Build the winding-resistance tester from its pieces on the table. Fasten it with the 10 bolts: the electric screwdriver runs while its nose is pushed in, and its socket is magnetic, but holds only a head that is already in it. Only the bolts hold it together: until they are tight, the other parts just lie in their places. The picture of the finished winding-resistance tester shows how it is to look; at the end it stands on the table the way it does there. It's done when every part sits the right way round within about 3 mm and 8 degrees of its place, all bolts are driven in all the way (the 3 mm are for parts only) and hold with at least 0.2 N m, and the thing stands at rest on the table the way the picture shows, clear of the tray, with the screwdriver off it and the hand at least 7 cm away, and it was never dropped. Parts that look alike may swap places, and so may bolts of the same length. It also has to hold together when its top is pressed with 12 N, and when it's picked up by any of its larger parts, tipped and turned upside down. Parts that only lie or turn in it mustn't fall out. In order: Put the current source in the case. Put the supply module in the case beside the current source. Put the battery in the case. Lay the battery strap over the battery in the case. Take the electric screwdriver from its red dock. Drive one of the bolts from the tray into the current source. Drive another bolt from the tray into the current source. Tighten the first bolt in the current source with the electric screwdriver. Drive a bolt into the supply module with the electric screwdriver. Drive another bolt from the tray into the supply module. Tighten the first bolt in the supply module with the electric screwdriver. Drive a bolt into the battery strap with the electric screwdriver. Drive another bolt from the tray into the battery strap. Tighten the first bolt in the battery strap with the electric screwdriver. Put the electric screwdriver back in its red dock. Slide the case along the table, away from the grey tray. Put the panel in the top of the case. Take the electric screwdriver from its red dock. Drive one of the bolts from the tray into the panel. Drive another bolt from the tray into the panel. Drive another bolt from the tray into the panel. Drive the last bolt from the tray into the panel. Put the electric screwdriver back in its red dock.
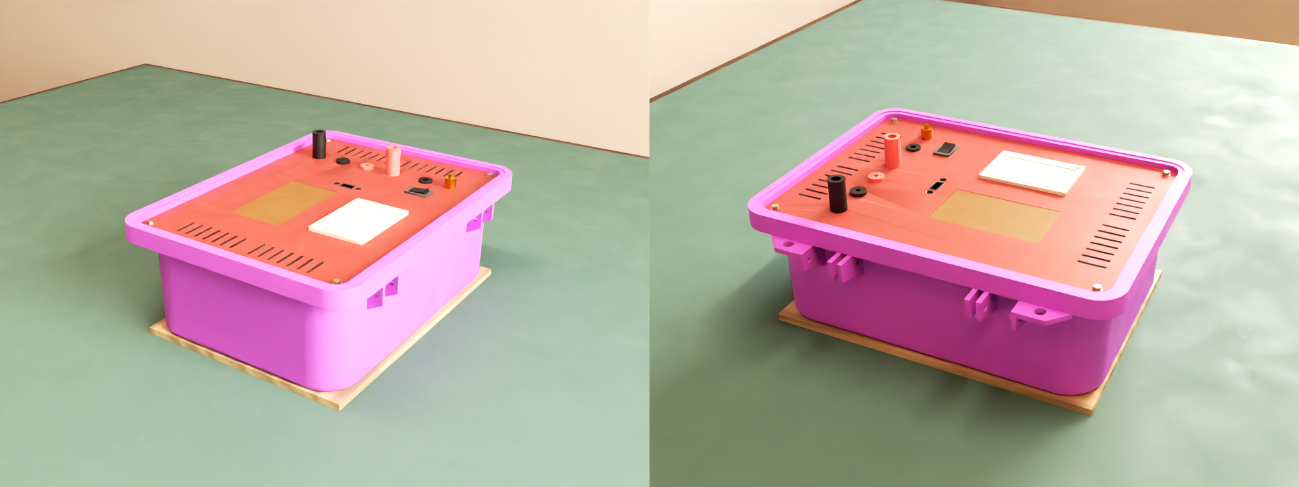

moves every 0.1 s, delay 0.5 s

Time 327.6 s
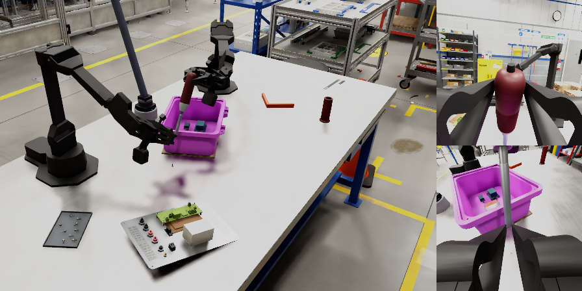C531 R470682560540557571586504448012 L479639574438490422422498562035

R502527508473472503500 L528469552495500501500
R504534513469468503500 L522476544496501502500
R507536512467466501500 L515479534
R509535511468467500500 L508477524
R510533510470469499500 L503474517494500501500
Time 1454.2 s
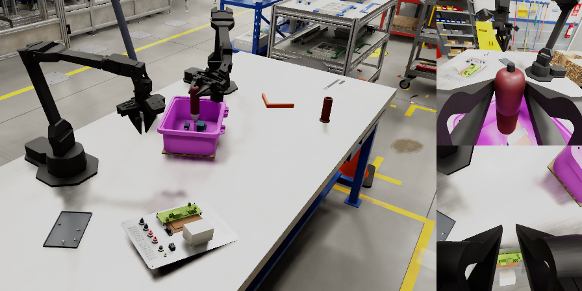C531 R450666534499600495576504565018 L482660594443529423419499559035

hold
hold
L503485498
L504483499
L504481501
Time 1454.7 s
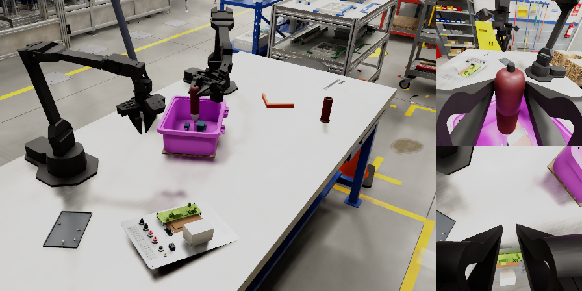C531 R450666534499600495576504565018 L482660594443529423419499559035

L504480502
hold
hold
hold
hold
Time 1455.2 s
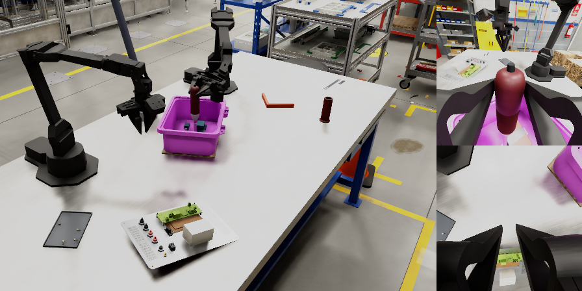C531 R450666534499600495576504565018 L483660594443529423420499559035

hold
hold
hold
hold
hold
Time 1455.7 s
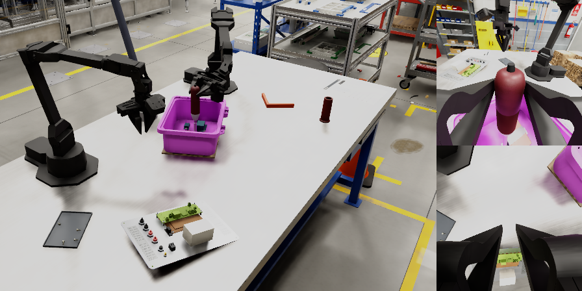C531 R450666534499600495576504565018 L483660594443529423420499559035

hold
hold
hold
hold
hold
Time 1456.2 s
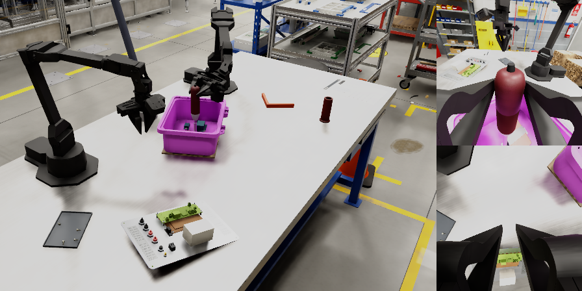C531 R450666534499600495576504565018 L483660594443529423420499559035

hold
hold
hold
hold
hold
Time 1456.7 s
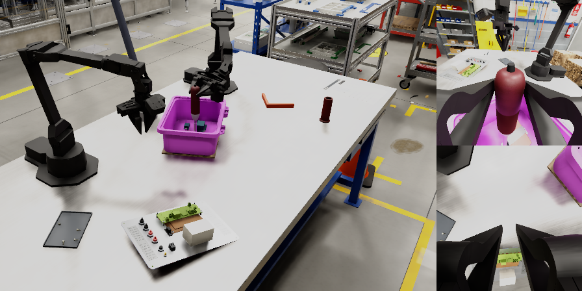C531 R450666534499600495576504565018 L483660594443529423420499559035

L503479501
hold
hold
hold
hold
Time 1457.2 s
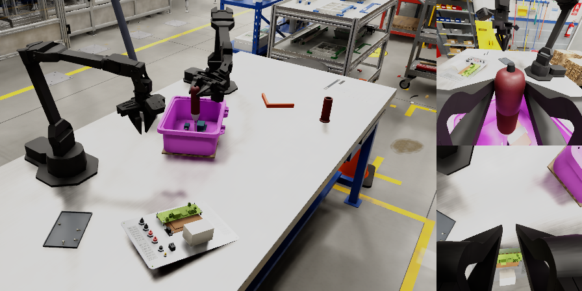C531 R450666534499600495576504565018 L483661594443530423420499559035

hold
hold
hold
L504482502
L504485503
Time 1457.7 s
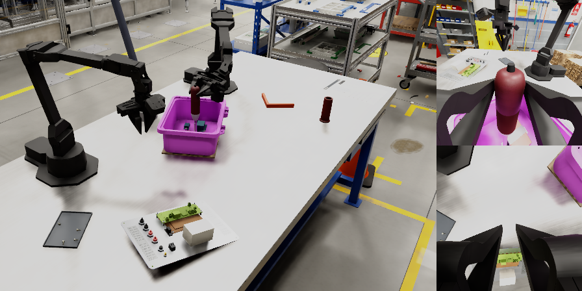C531 R450666534499600495576504565018 L483661594443530423420499559035

L505488504
L505489505
hold
hold
hold
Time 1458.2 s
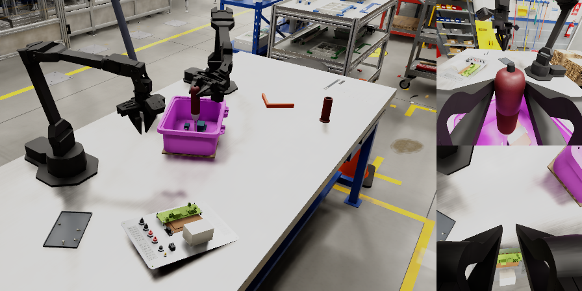C531 R450666534499600495576504565018 L483661594443530423420499559035

hold
hold
hold
hold
hold
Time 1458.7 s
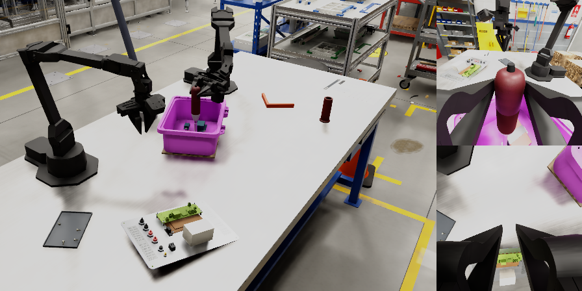C531 R450666534499600495576504565018 L483661595443528423419499559035

hold
hold
hold
hold
hold
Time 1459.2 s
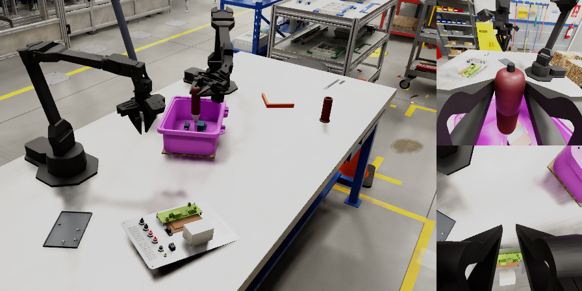C531 R450666534499600495576504565018 L483661595443528423419499559035

hold
hold
hold
hold
hold
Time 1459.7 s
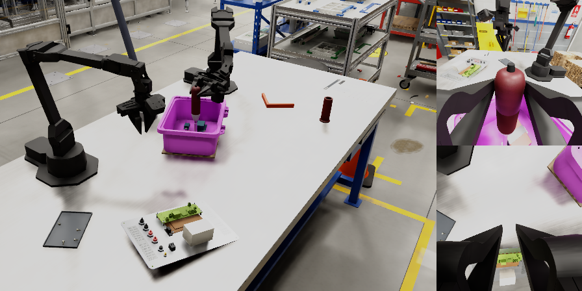C531 R450666534499600495576504565018 L483661595443528423419499559035

hold
hold
hold
hold
hold
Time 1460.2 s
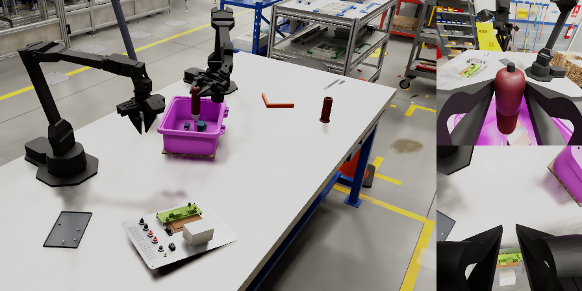C531 R450666534499600495576504565018 L483661595443528423419499559035

hold
hold
hold
hold
hold
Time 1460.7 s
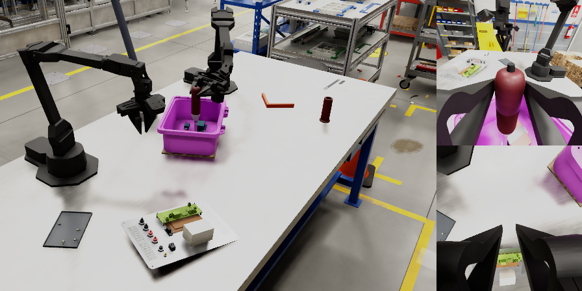C531 R450666534499600495576504565018 L483661595443528423419499559035

hold
hold
hold
hold
hold
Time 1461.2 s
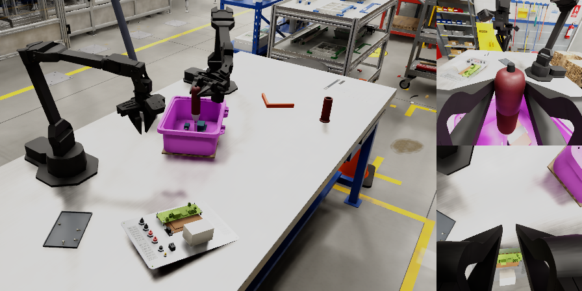C531 R450666534499600495576504565018 L483661595443528423419499559035

hold
L503489502
L502491502
L501494502
L501495503
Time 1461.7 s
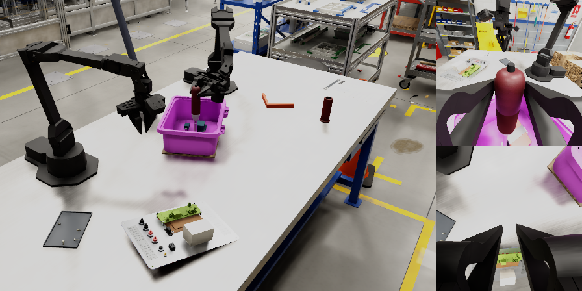C531 R450666534499600495576504565018 L483661595443528423419499559035

L500496503
hold
L500495502
hold
hold
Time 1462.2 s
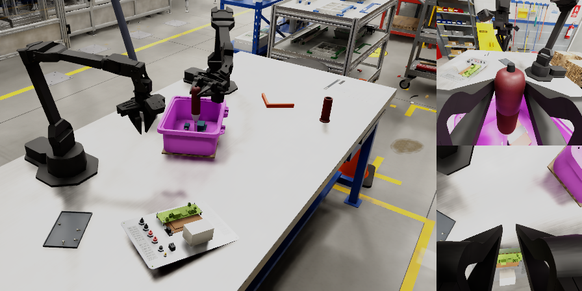C531 R450666534499600495576504565018 L483661595443528423419499559035

hold
hold
hold
hold
hold
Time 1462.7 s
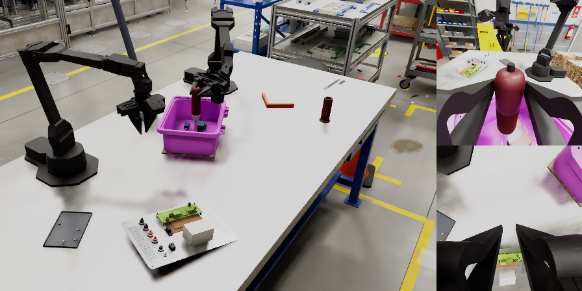C531 R450666534499600495576504565018 L483662595443527422419499559035

hold
hold
hold
hold
hold
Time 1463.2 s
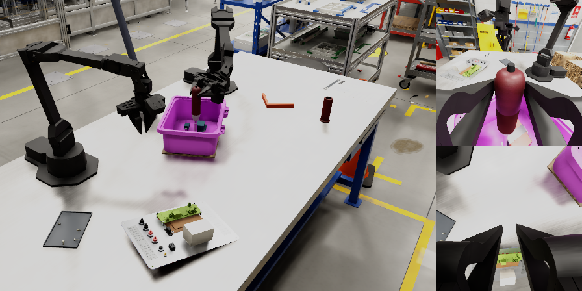C531 R450666534499600495576504565018 L483662595443527422419499559035

hold
hold
hold
hold
hold
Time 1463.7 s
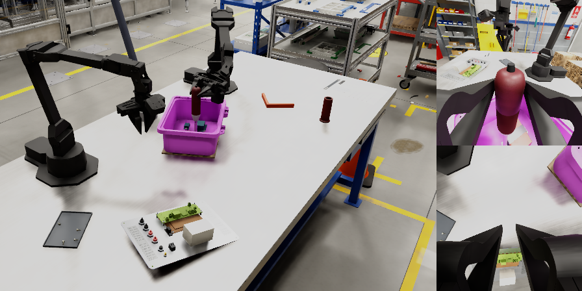C531 R450666534499600495576504565018 L483662595443527422419499559035

hold
hold
hold
hold
hold
